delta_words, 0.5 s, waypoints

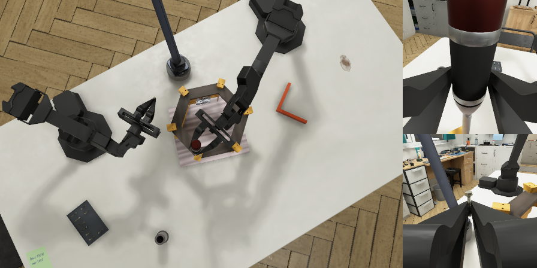R -157 1150 328, 49 15 86, 87 -3 -50, 2. L -13 1081 156, -68 27 -68, -71 0 70, 30. Camera 1414, 0 98 19, 100 0 0

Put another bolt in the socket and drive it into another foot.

R tipaway 0 close 2 L left 2 up 17 near 1 cw 1 close 5
